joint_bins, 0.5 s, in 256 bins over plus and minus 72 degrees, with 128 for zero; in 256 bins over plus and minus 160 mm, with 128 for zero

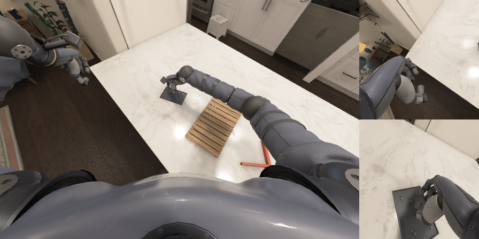R joints 56 14 -70 74 43 -54 37, 614 44 30, -7 15 -99, 91 41 -1, 5, tips 17 32 107, 18 61 108, 7 43 74, -10 40 66, -21 39 59. L joints 45 67 -24 128 58 -98 53, 470 332 273, 0 0 -100, -98 -21 0, 18, tips 17 -24 106, 17 -70 108, 6 -44 74, -10 -40 66, -22 -39 59. Torso joints 665. Base. Camera 114 -1 597, 47 -1 -89, -2 -100 0

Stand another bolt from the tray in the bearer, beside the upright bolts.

127 127 128 126 126 129 129 13 128 128 128 128 128 128 128 128 128 128 128 128 128 128 128 128 128 128 128 128 128 128 47 128 128 128 128 128 128 128 128 128 128 128 128 128 128 128 128 128 128 128
